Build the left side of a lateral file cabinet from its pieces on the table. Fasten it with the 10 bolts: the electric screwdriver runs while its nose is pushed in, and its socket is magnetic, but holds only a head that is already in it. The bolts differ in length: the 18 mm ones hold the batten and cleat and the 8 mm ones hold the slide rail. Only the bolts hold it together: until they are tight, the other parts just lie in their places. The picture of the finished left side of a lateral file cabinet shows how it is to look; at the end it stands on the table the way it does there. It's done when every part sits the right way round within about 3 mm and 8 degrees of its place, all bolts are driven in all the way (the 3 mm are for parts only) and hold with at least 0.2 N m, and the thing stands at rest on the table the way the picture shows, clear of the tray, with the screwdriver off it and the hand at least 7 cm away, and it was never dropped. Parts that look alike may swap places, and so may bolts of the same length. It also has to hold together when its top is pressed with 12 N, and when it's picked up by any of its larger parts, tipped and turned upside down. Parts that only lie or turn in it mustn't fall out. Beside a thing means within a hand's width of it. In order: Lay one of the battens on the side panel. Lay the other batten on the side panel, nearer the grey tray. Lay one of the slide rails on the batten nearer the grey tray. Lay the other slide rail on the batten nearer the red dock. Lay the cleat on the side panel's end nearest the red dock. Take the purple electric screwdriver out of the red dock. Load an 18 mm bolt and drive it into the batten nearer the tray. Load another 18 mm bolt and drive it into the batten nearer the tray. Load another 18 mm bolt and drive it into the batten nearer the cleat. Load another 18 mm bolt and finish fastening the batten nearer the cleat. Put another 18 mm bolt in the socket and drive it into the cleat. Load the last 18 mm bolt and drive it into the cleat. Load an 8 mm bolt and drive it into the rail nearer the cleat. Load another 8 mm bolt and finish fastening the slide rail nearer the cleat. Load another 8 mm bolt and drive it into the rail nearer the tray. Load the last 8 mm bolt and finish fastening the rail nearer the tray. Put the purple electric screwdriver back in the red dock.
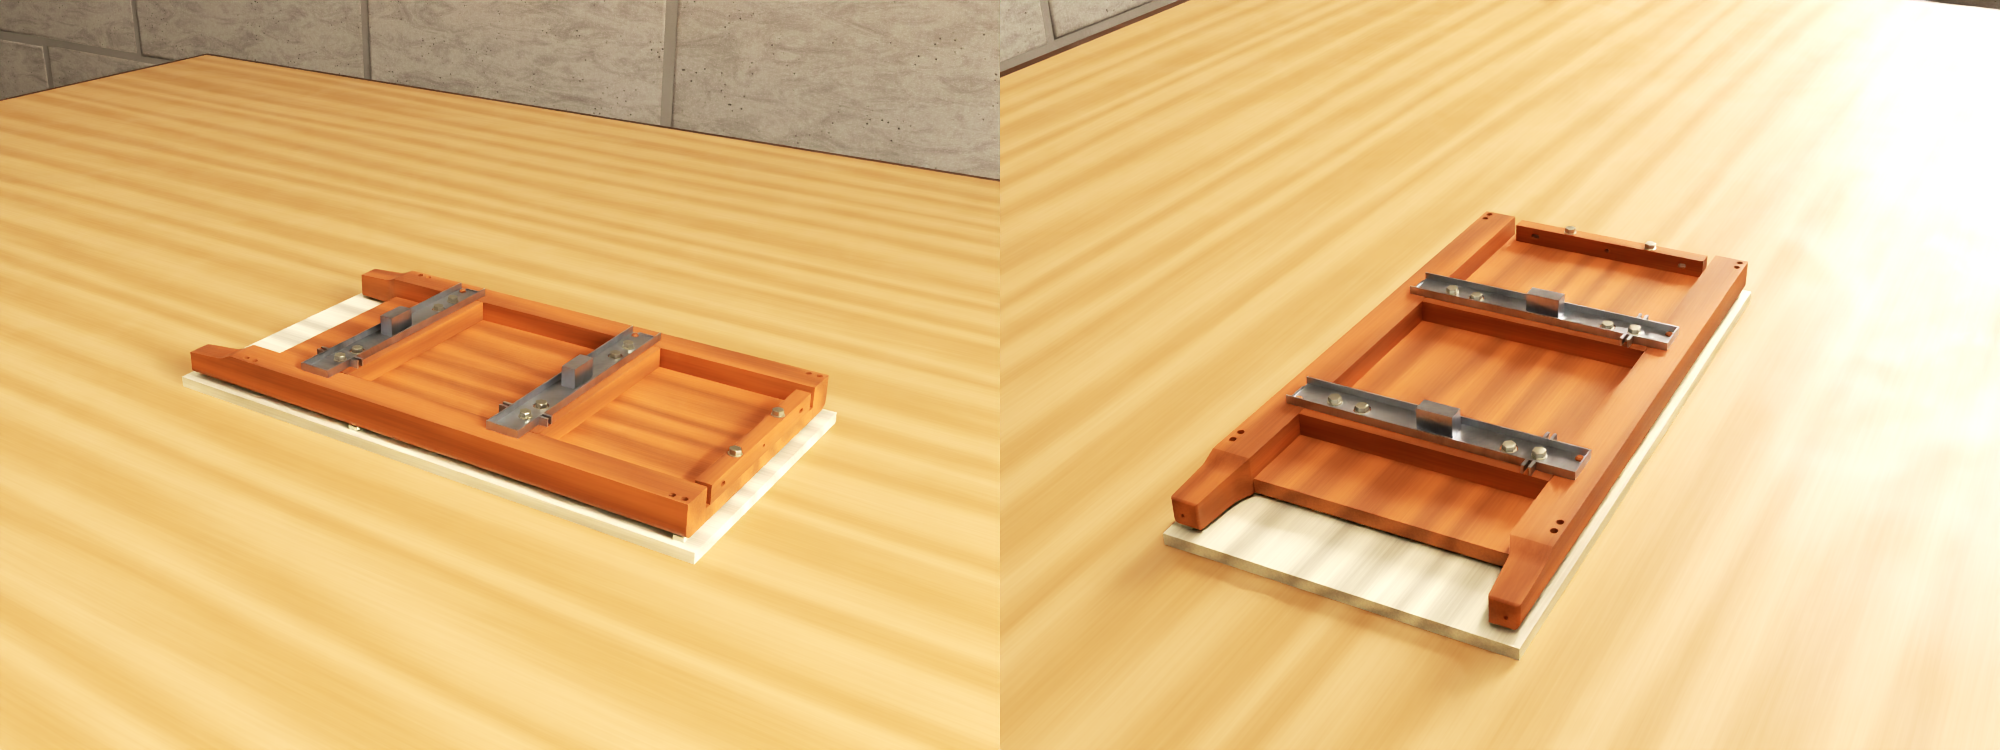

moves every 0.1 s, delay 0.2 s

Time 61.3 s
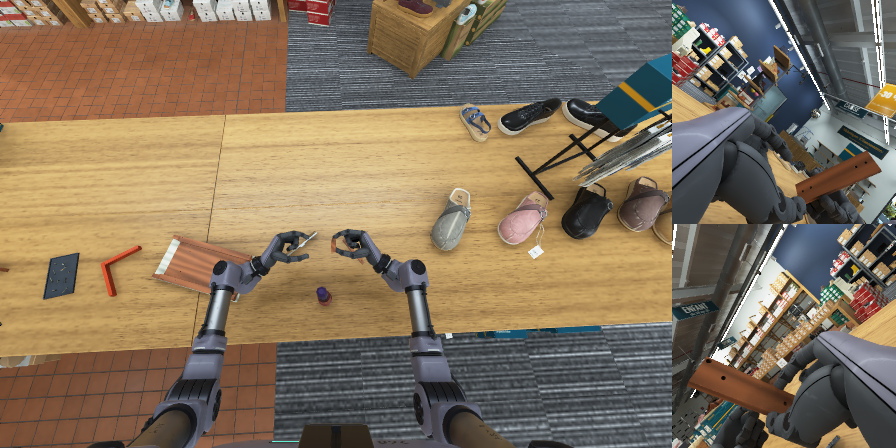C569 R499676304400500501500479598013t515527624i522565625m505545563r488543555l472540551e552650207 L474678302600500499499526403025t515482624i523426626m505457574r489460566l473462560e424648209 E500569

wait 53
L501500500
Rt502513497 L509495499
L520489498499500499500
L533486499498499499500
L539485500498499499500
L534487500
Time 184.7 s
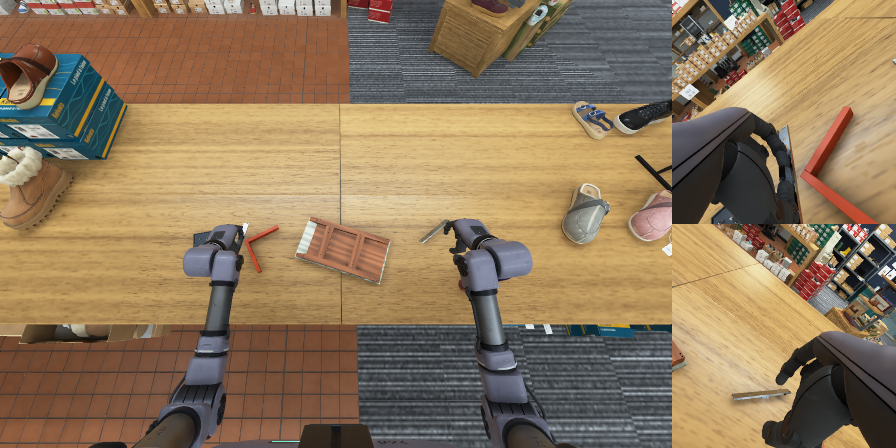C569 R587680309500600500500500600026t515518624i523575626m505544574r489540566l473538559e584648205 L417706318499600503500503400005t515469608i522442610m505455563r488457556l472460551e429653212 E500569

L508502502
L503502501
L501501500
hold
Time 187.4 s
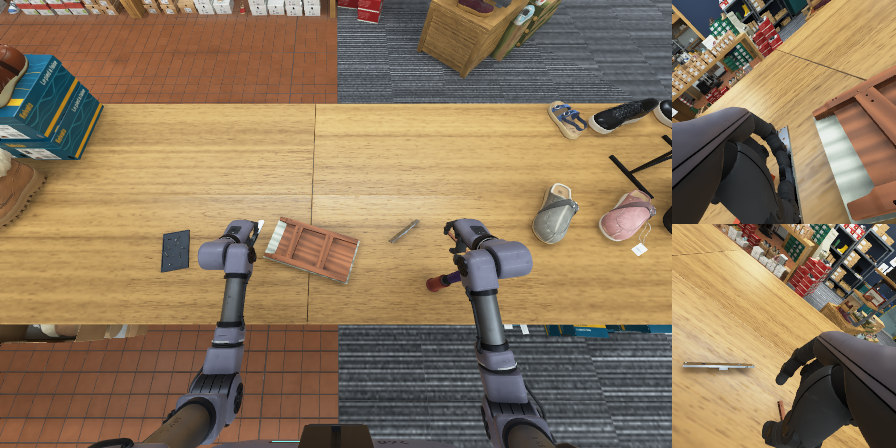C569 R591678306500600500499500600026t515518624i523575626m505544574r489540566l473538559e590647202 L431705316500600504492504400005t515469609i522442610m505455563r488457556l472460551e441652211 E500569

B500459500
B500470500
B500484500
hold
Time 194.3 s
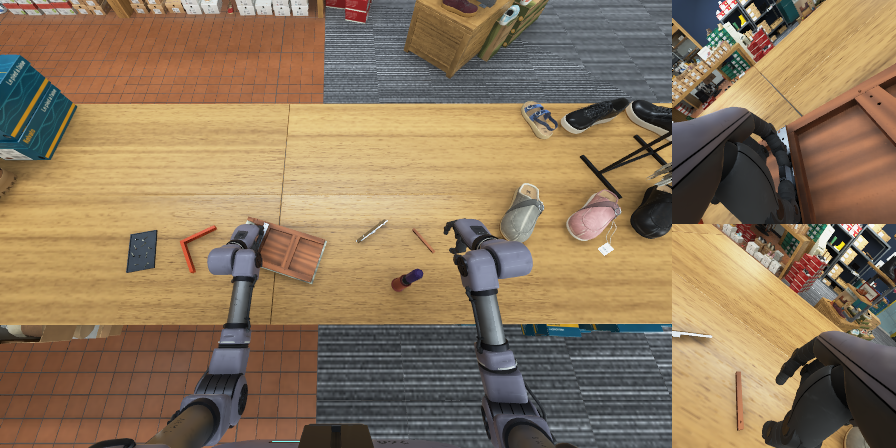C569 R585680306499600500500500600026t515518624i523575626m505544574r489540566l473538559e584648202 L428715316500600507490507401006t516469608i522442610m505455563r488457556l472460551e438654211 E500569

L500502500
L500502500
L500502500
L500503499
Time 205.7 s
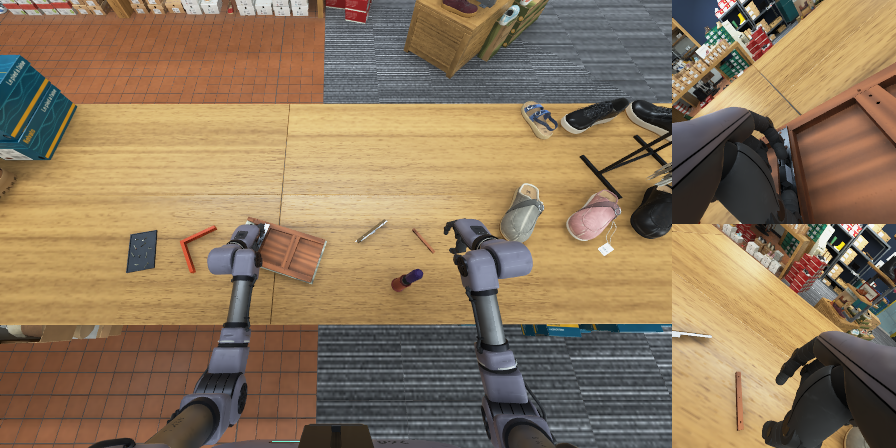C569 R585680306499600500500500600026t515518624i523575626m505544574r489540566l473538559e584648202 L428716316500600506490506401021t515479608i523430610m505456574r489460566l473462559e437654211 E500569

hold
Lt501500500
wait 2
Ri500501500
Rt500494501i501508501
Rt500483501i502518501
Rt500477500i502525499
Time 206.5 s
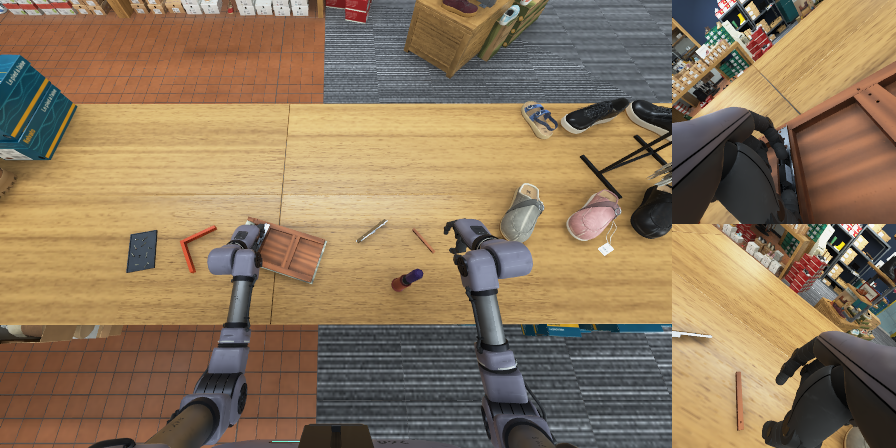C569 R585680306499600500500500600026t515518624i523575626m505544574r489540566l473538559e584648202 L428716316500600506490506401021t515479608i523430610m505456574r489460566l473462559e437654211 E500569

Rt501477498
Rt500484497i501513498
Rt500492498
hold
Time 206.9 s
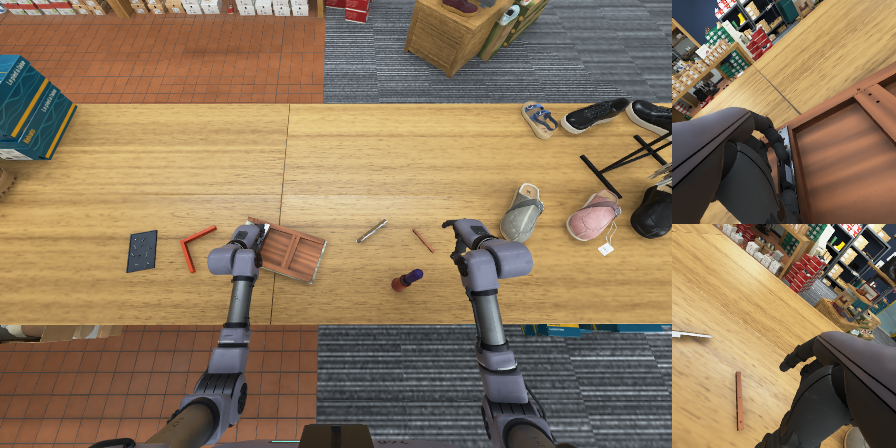C569 R585680306499600500500500600061t515496625i525599626m505544574r489540566l473538559e584648202 L428716316500600506490506401021t515479608i523430610m505456574r489460566l473462559e437654211 E500569

hold
hold
hold
Lt501499500
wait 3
Rt500505501i499496501 L500500500t500501500i500499500
R501500499500505500500t500509501i499493501 L499492500t500506501i500495500
R502499497500511500500t500511501i499490501 L497481499t500507501
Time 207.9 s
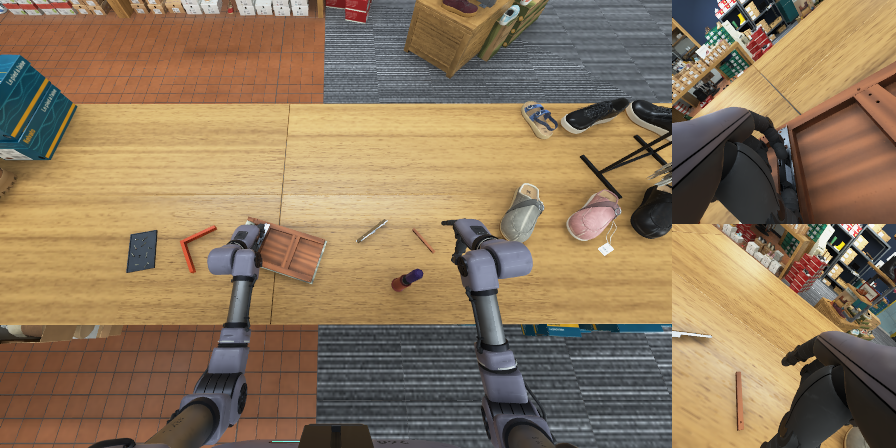C569 R585680306499600500500500600072t515488623i526605624m505544574r489540566l473538559e584648202 L428716316500600506490506401020t516478608i523430610m505456574r489460566l473462559e437654211 E500569

R504498494501517500500t500511500i499490500 L491470495499499500500t500503500
R508498491501523500500t500510496i499490498 L486462492499498500500t500499499
R511497488500526499500t500511491i499490493 L482457489498497500500
R512495486500527499500t500511487i499490489 L479457487498496500500
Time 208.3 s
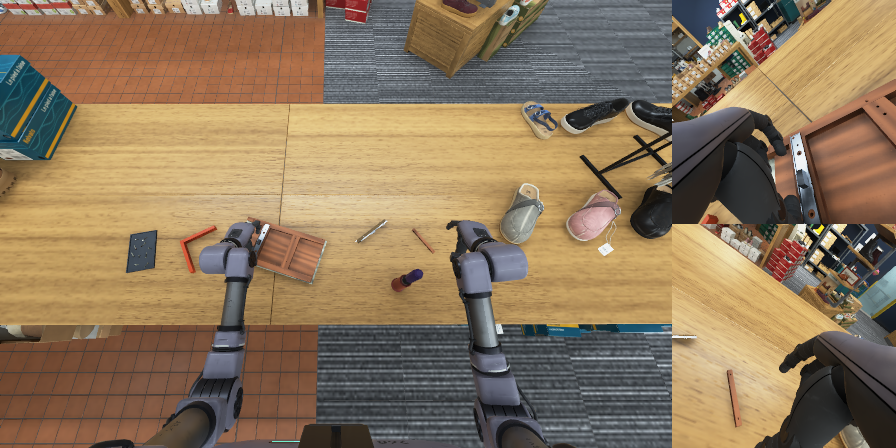C569 R587679304499600501519499598052t515501624i525592626m505544574r489540566l473538559e581650201 L425706314500600506491506401028t516484609i523425610m505456574r489460566l473462559e435654209 E500569

R513494486500527499500t500510488i499491487 L477459487498496500500
R513495486500527499500t500503493i500495492 L477464486497497500500
R513495485500528499500t500503496i500496495 L480470489497497500500
R513496486500527499500t500499500i500499500 L485480493498497500500
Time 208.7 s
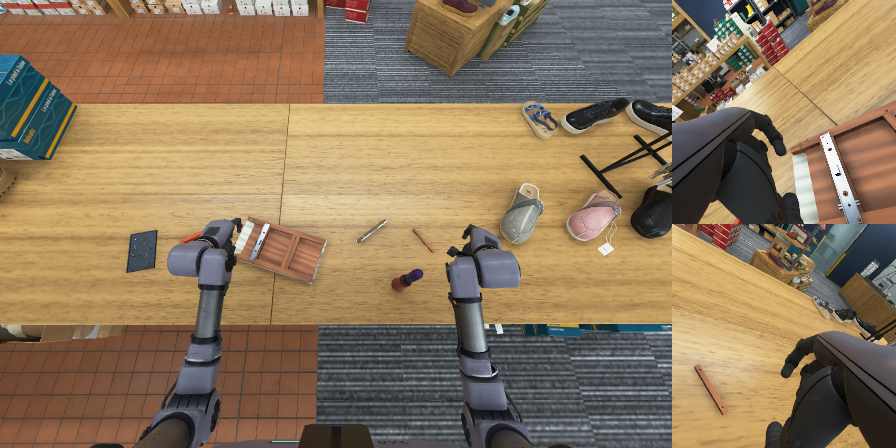C569 R593677298500600502556499583031t515515610i524578613m505544574r489540566l473538559e575651198 L416688309500600503496503400026t516482608i523425610m505456574r489460566l473462559e424652204 E500569

R514496486500527499500t501503500i500497499m500500499r500500499l500500499 L492488496499498499500
R514495486500527499500t501507499i500493498m500500497r500500497l500500497 L497495499499499499500
R513495487500528499500t501509498i500492497 L499499500
R513496488499527499500t500500499i500501500m500500499r500500499l500500499 L500500500
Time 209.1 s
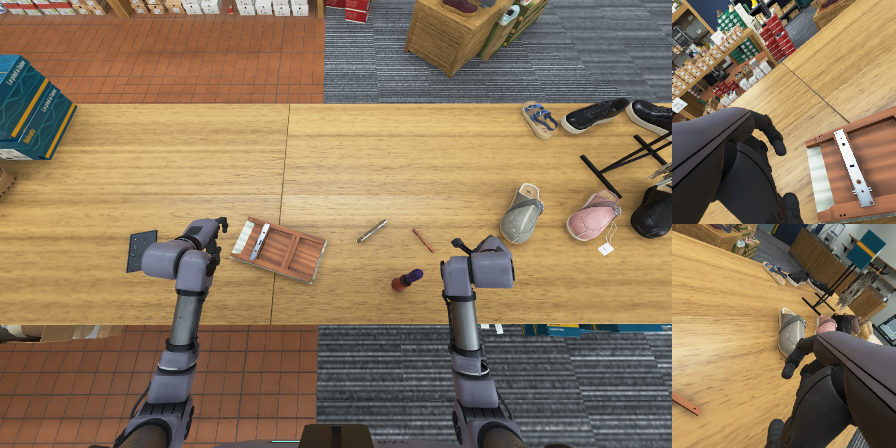C569 R598675292501600502584498554028t516517609i523575610m505544574r489540566l473538559e571652199 L410680306500600501500501400026t516482608i523425610m505456574r489460566l473462559e413649202 E500569

R512496489499526499500i500504501m500500502r500500503l500500503
R511496490499525499500r500500503l500500503
R508497493499521499500m500500502
R505498496499516499500
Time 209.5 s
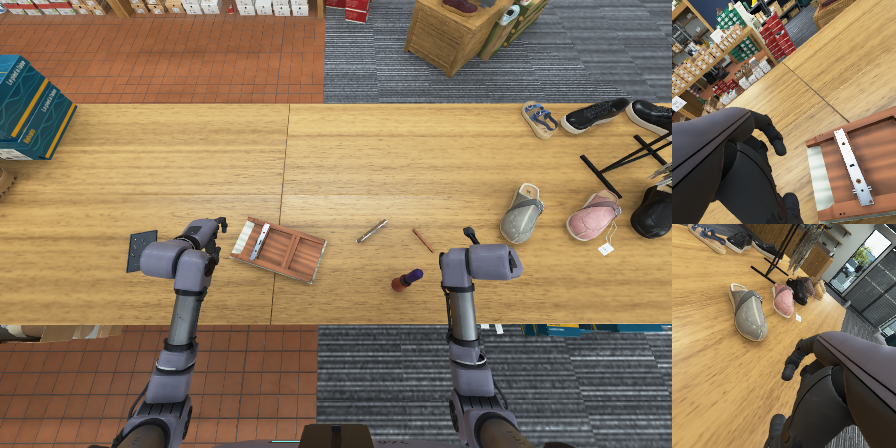C569 R604673287503600501599497517025t516519608i523574609m505543573r489540565l473538559e570653204 L410680306500600500500500400026t516482608i523425610m505456574r489460566l473462559e412649202 E500569

R502500498499509500500
R501500499499504500500
hold
hold
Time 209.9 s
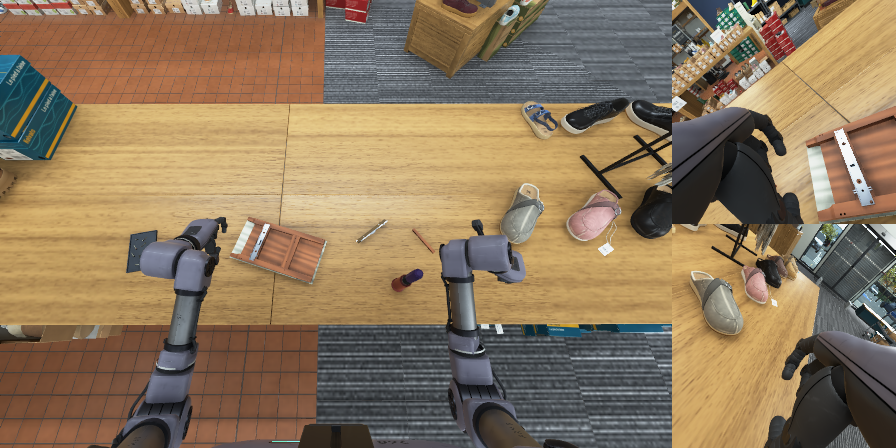C569 R606673285503600500600497497026t516518608i523574609m505543574r489540566l473538560e570652208 L410680306500600500500500400026t516482608i523425610m505456574r489460566l473462559e412649202 E500569

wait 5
B500500503
B499502512
B498505526
B498507540
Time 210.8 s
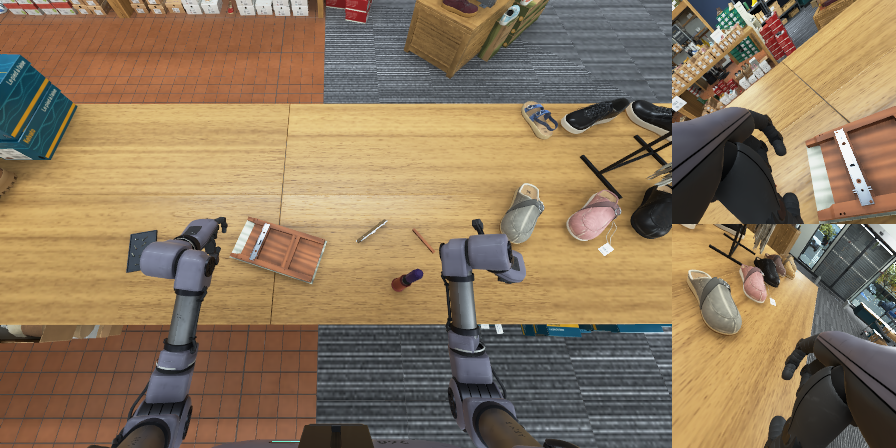C569 R606673285504600500600496496026t516518608i523574609m505543574r489540566l473538560e570652209 L410680305500600500500500400026t516482608i523425610m505456574r489460566l473462559e412649202 E500569

B497509553
B496510562
B496511568
B496512571
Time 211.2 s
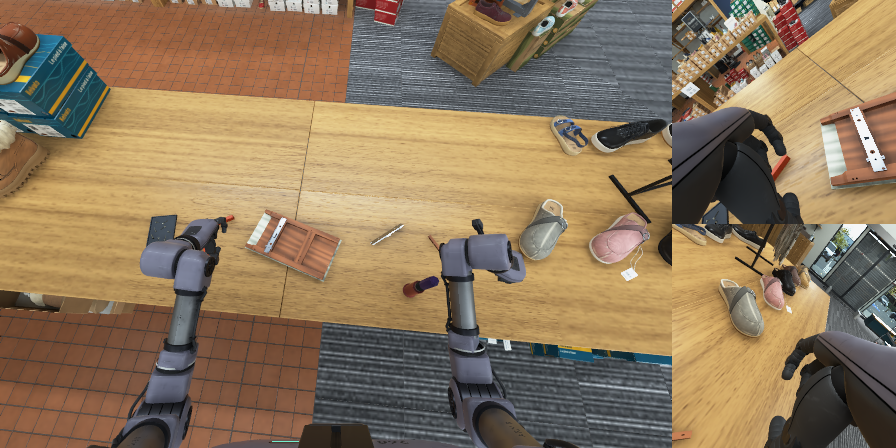C568 R606671287504600500600496499026t516518608i523575609m505543574r489540566l473538560e572650210 L409678302501600500503500400026t516482608i523425610m505456574r489460566l473462559e414647199 E500569

B496513574
B496512570
B496510563
B497509554
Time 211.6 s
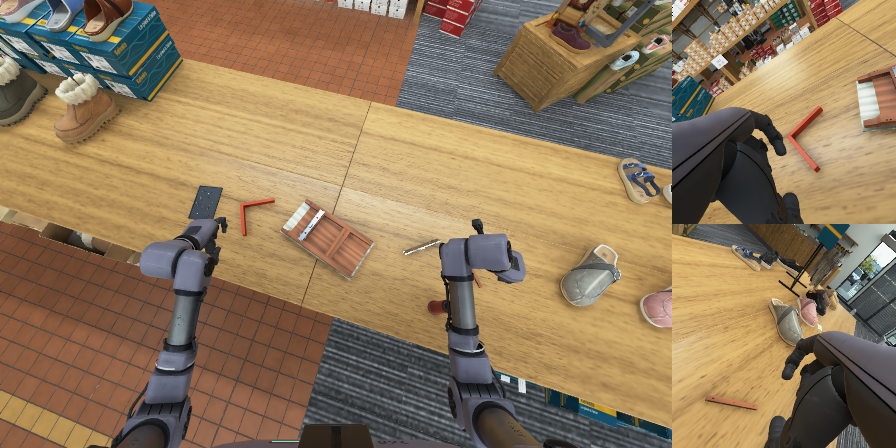C568 R600672290504600499600496499026t516518608i523575609m505543574r489540566l473538560e566652213 L404680306501600500502500400026t516482608i523425610m505456574r489460566l473462559e408648202 E500569

B498507542
B498505530
B499503516
hold
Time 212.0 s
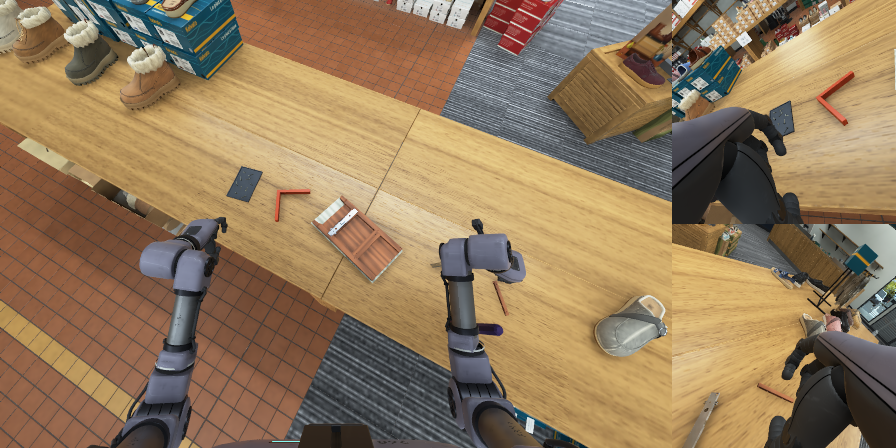C568 R605674294504600499600496498026t516518608i523575609m505543574r489540566l473538560e571654218 L409681312501600500502500400026t516482608i523425610m505456574r489460566l473462559e413650208 E500569

hold
hold
hold
hold
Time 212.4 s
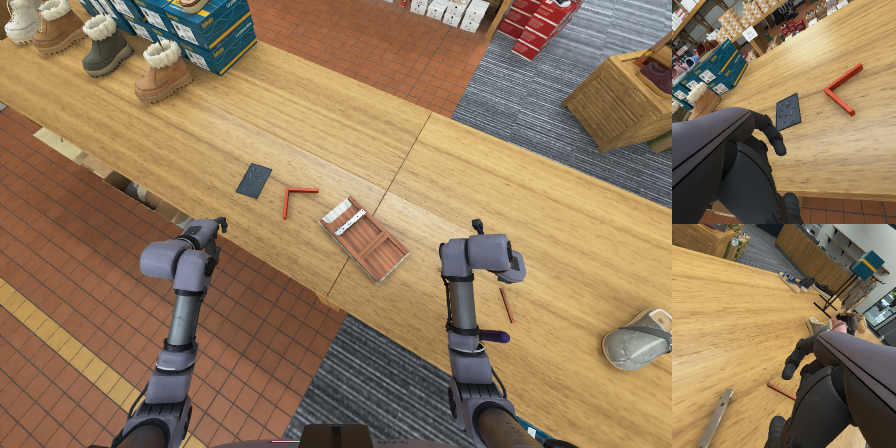C569 R607673286504600500600496496026t516518608i523575609m505543574r489540566l473538560e571652210 L412680308500600500500500400026t516482608i523425610m505456574r489460566l473462559e414649204 E500569

hold
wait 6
R500501500
R500510500
R499522500
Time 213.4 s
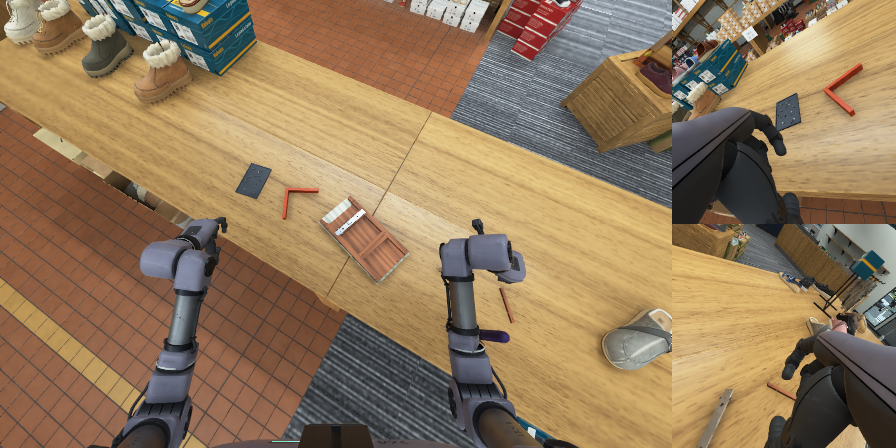C569 R607673286504600500600496496026t516518608i523575609m505543574r489540566l473538560e571652210 L412680307500600500500500400026t516482608i523425610m505456574r489460566l473462559e414649204 E500569

R499535500
R500543501
R501545501
R500544500501500500500
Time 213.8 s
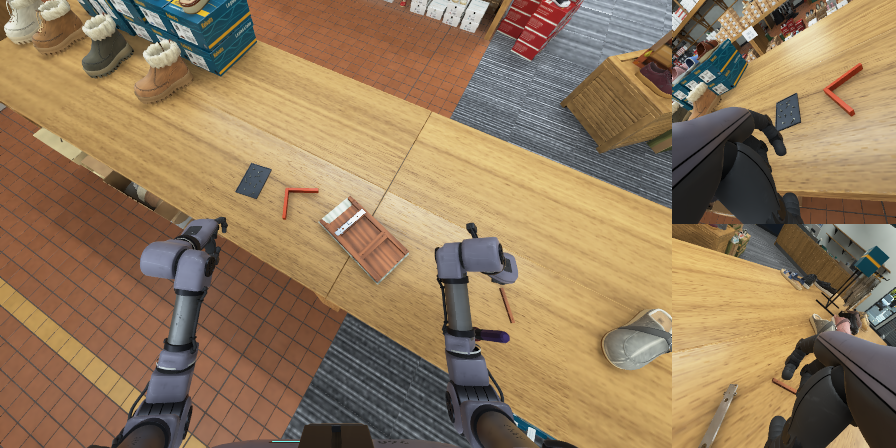C569 R607682286503600499600496496026t516518608i523575609m505543574r489540566l473538560e569653208 L412680307500600500500500400026t516482608i523425610m505456574r489460566l473462559e414649204 E500569

R499537499
R500525499
R500514500
R500506500
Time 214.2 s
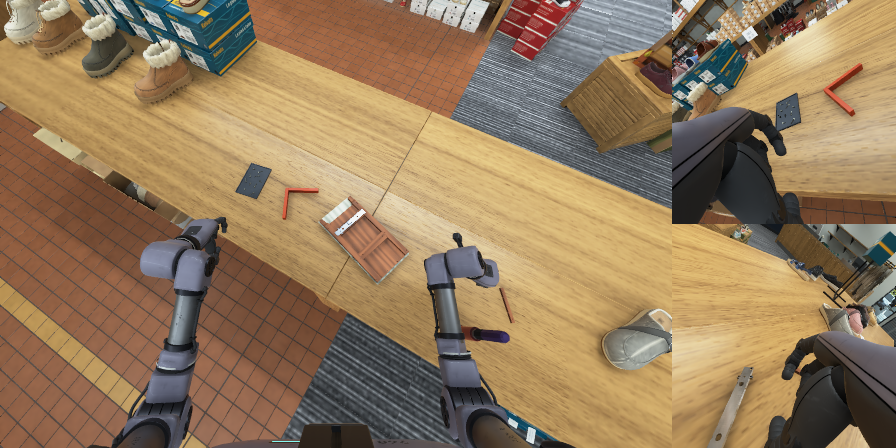C569 R607700286503600500600497496026t516518608i523575609m505543574r489540566l473538560e567653206 L412680307500600500500500400026t516482608i523425610m505456574r489460566l473462559e414649204 E500569

hold
hold
hold
hold
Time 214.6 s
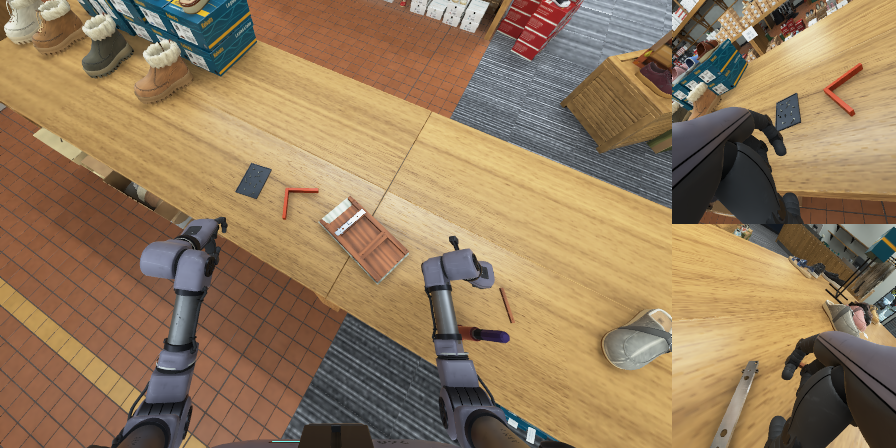C569 R607704286503600500600497496026t516518608i523575609m505543574r489540566l473538560e566653206 L412680307500600500500500400026t516482608i523425610m505456574r489460566l473462559e414649204 E500569

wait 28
R500501500
R500509501500499500500
R501520502500498500500
R502532503500497500500
R502538504500497500500
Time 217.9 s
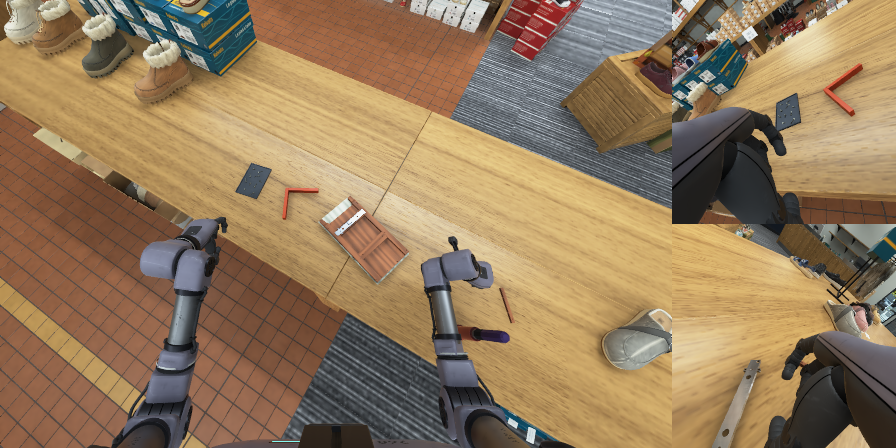C569 R607707287504600500600496497026t516518608i523575609m505543574r489540566l473538560e566653206 L412680307500600500500500400026t516482608i523425610m505456574r489460566l473462559e414649204 E500569

R501534503
R500523501501499500500
R500514500501499500500
R500506500
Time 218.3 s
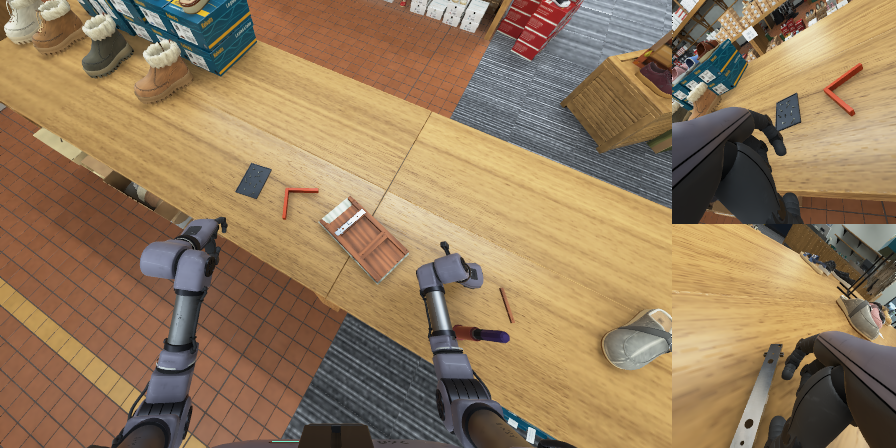C569 R608721288503600500600497500026t516518608i523575609m505543574r489540566l473538560e565653210 L412680307500600500500500400026t516482608i523425610m505456574r489460566l473462559e414649204 E500569

R500502503
R499501506t500500501
R499499507
R499497506
